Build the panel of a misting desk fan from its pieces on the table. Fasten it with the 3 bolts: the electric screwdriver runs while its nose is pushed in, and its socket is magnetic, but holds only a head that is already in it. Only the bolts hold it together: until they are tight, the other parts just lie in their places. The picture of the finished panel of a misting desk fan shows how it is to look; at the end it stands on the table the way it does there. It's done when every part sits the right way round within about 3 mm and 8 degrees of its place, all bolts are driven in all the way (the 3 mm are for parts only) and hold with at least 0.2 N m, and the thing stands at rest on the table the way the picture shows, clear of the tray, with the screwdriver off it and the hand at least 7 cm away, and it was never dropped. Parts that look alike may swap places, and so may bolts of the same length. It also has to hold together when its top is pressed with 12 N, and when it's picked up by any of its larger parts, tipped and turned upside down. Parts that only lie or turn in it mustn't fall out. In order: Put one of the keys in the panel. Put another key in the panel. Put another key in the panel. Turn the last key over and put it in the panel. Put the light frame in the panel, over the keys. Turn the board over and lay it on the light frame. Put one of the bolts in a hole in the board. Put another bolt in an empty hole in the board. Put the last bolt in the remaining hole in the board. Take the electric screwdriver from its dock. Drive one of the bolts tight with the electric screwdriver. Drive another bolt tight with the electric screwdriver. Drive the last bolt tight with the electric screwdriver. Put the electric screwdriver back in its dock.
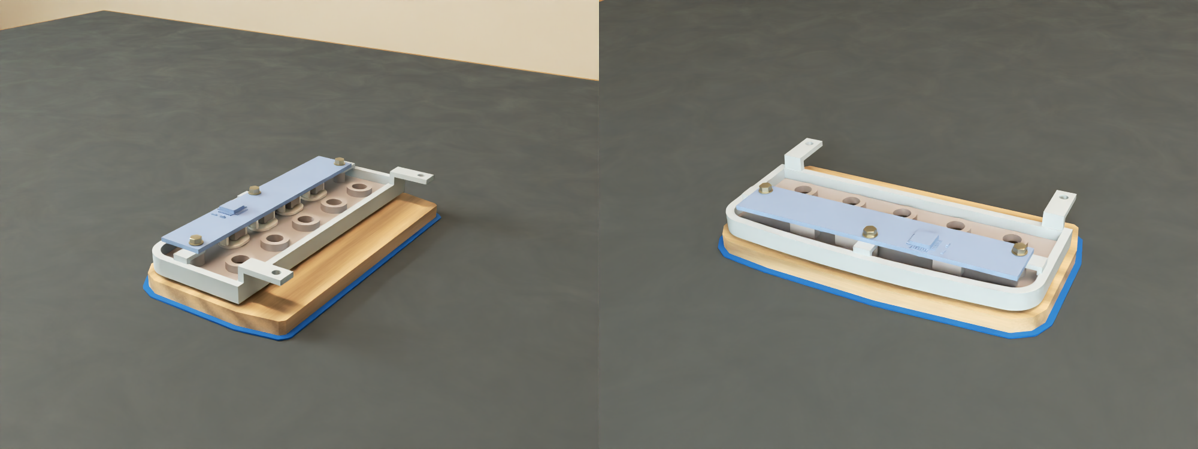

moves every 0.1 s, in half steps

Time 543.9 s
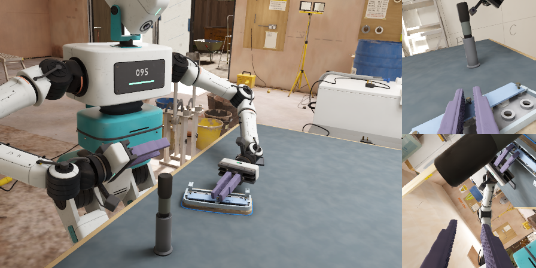C519 R481585465565498576447571547039e365571434 L519633490451521415414505550015e546583613

R500482500e500484500 L500482500e500484500
R500466500e500466500 L500466500e500466500
R500454500e500452500 L500454500e498452499
R500448500e500446500 L500448500e498446499
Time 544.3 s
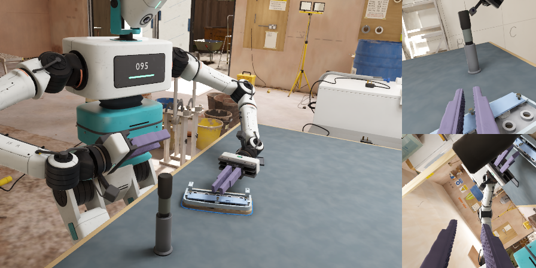C519 R481578465565498576447571547039e365564434 L519626490451521415414505550015e546576614

R500444500e499442502 L502444501e498442499
R500446500e501444503 L500446500e497444498
R500452500e501452503 L500452500e495450497
R500466500e502466504 L500466500e493462496
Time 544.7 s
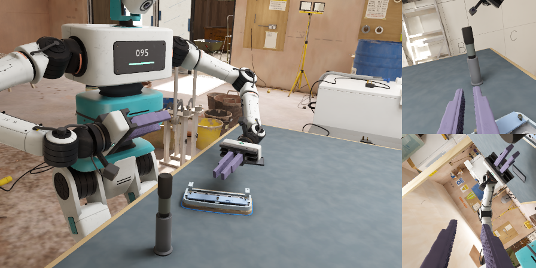C519 R481566465565498576447571547039e365552434 L519614490452521415414505550015e547564614

R500482500 L500482500
R500496500
hold
hold
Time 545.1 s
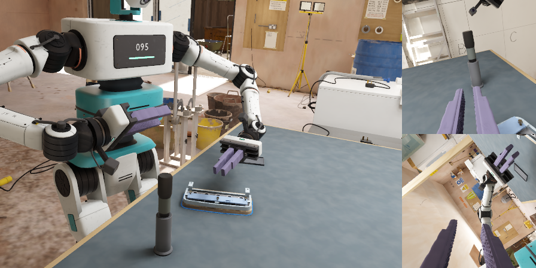C519 R481564465565498576447571547039e365550434 L519612490451521415414505550015e547562614

hold
hold
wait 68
R501502498496500502521 L504500505
R503508495490500508500 L514500518
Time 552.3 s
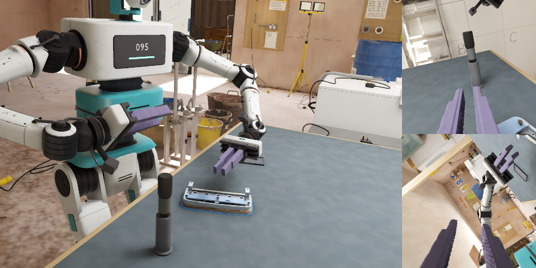C519 R481564465565500576446571546039e365550434 L520612491451521415414505550015e547562614

R506514490481500516500 L527500536
R509522482470500526500 L539502555
R510526476460500534500 L548502567
R510530473458500537500 L555500574
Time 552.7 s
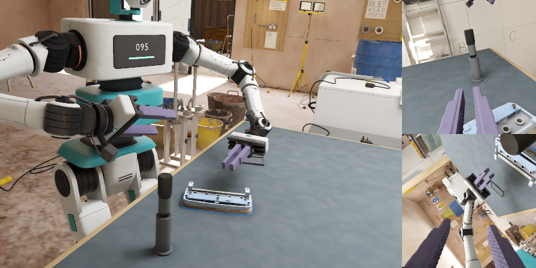C519 R482568461562528573433568531060e368547432 L528612502452521415414505550015e545559622

R508530472455500538500 L558500576
R508530468454500540500 L562500578e493476531
R508528465454502540500 L562500578
R506530464455502538500 L559498579
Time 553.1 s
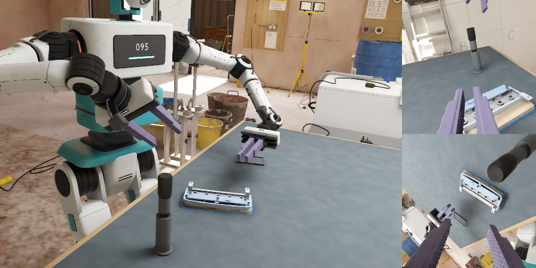C519 R484574455550562560417555512060e378542428 L540612517452521415414505550015e543554629

R504528463455500538500 L556500580
R504524463452500539500e579464486 L558500576
R505522465452500539500 L557500571
R503520464455500538500 L548500563
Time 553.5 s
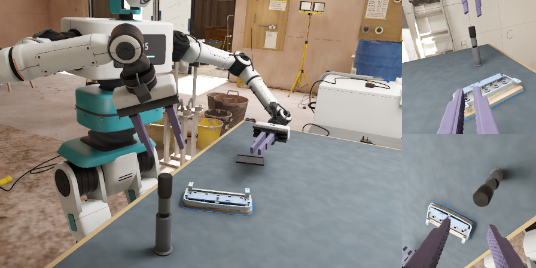C519 R485580446524593529404526496060e395535425 L554611537452521415414505550015e542552633

R502522466457500535500 L537502551
R502528471463500529500 L527500536
R502534478472500523500 L517500522
R500534488485500512500 L506500509
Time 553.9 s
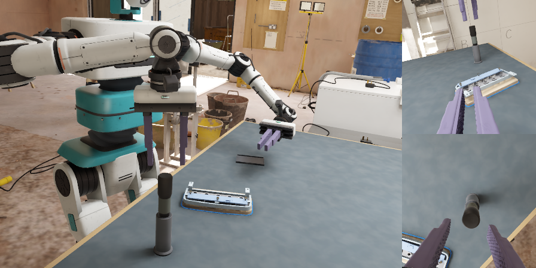C519 R486586440502600502400502492060e411531426 L560612545452521415414505550015e542552633

R499526497495500504500
R498514499
hold
R502500501500500500500
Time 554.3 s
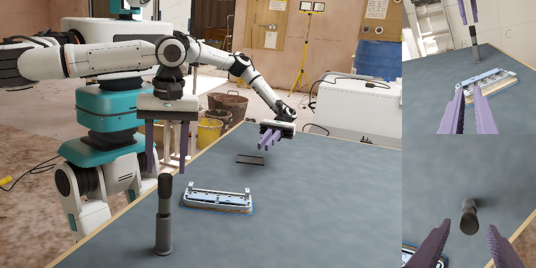C519 R486590439500600500400500492060e412532426 L560612546451521415414505550015e542552633

hold
R500500500
hold
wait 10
R500508500
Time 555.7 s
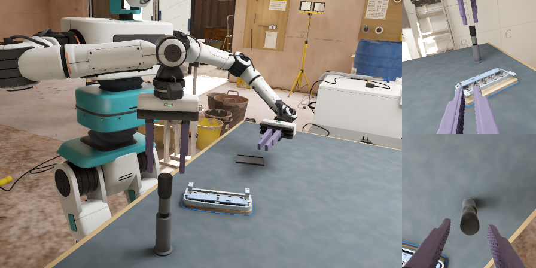C519 R486590439500600500400500492060e412532426 L560612546451521415414505550015e542552633

R500526500
R498542499
R498550499
R498550499
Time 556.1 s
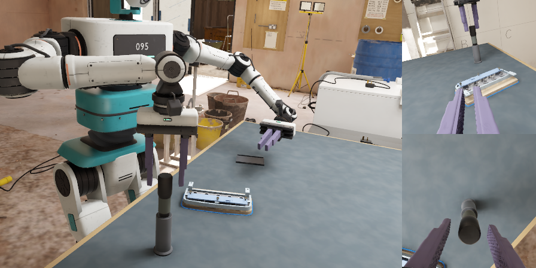C519 R485599439499600500400499492060e411536426 L560612546451521415414505550015e542552633

R500546500
R502540501e500510500
R503536499 Le504498498
R500530500
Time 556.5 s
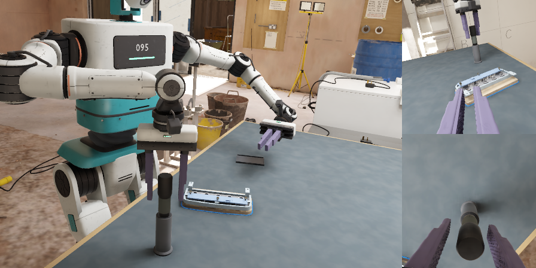C519 R486608439500600500400500492060e411539426 L561611546452521415414505550015e542552633

R497530501
R497524501
R500512500
R500502500
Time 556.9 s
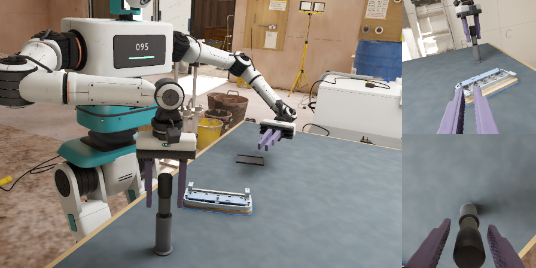C519 R485612439500600500400500492060e411541426 L560612546451521415414505550015e542552633

hold
R500498500500500500460
R500498500500500500460
R500500500500500500460
hold
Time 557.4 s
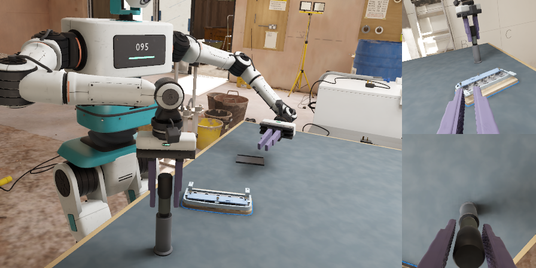C519 R485612439500600500400500492034e411541426 L560612546451521415414505550015e542552633

R500500500500500500460
R500500500500500500490
R500500500500500500490
R500500500500500500490
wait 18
R500494500
R500478500
R502456501
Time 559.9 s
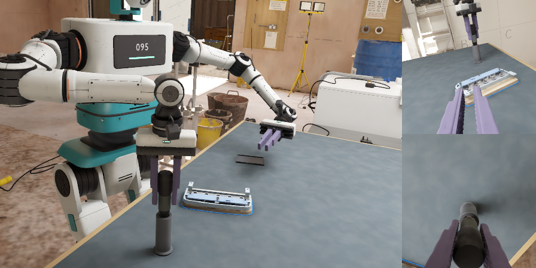C519 R485609439500600500400500492034e411540426 L560612545451521415414505550015e542552633

R501438503
R501432503
R500430500
R500430500
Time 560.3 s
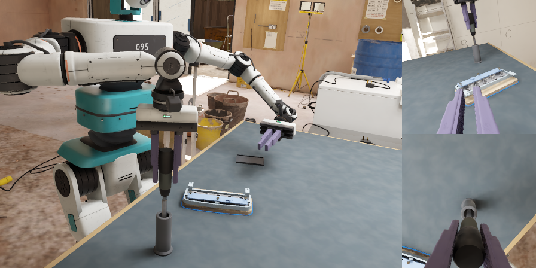C519 R485594440500600500400500492034e411534426 L560612545451521415414505550015e542552633

R501430503
R501438510500502500500
R507458535500510500500
R511478561500516500500
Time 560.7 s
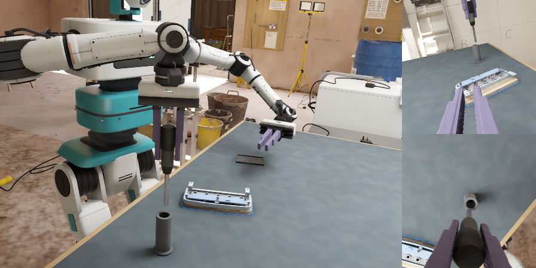C519 R486583445500600500400500497034e413529426 L560612545451521415414505550015e542552632

R516494576500522500500 L502500501
R519502583500526500500
R522512589500532500500
R523518592500538500500
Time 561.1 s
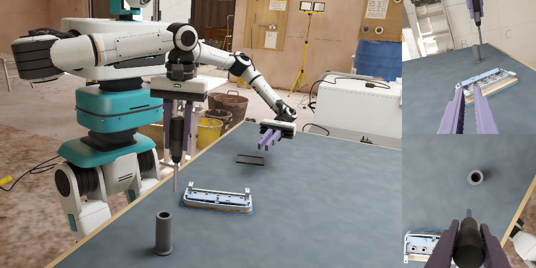C519 R491585463500600499402500519034e423528429 L561612546451521415414505550015e542552632

R522526596502542501500e559500523
R525530600503544499500
R525530600501544498500
R521528595501542498500
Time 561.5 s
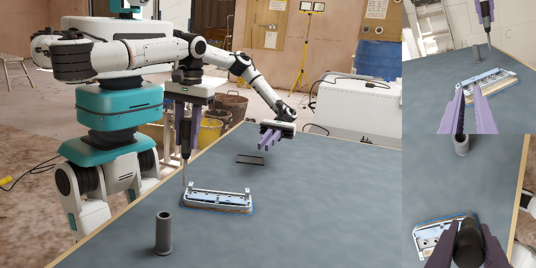C519 R496591485500600499414500550034e437529436 L561612546451521415414504550015e542552632

R518526582501538498500
R513526562500528500500
R507528535500516500500
R502524513
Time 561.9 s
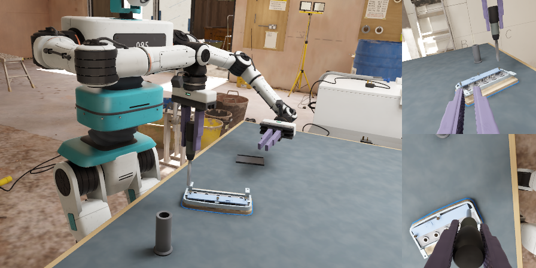C519 R498598497500600499424500565034e447532442 L561612546451521415414505550015e542551632

R499512502
hold
hold
hold
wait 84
